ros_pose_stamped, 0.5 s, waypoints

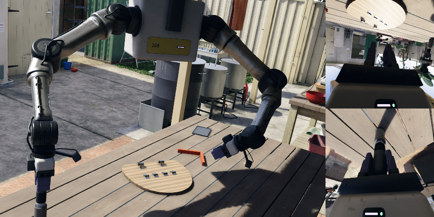R 497 -562 181, 0 0 -100, 100 5 0, 31. L 392 141 194, -56 -52 -65, 68 -73 0, 22. Base. Camera 1555 -686 801, -86 41 -30, 39 91 13
right_pose: {position: {x: 0.4971, y: -0.5620, z: 0.1810}, orientation: {x: -0.688, y: -0.725, z: 0.002, w: 0.000}}
right_gripper: {position: 0.0312}
left_pose: {position: {x: 0.3916, y: 0.1412, z: 0.1943}, orientation: {x: 0.844, y: 0.334, z: -0.390, w: 0.153}}
left_gripper: {position: 0.0218}
base: {forward: 0.0000, left: 0.0000, turn_left: 0.000}

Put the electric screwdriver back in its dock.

right_pose: {position: {x: 0.4968, y: -0.5611, z: 0.1810}, orientation: {x: -0.688, y: -0.725, z: 0.001, w: 0.003}}
right_gripper: {position: 0.0602}
left_pose: {position: {x: 0.3917, y: 0.1414, z: 0.1943}, orientation: {x: 0.845, y: 0.333, z: -0.391, w: 0.153}}
base: {forward: 0.0000, left: 0.0001, turn_left: 0.000}
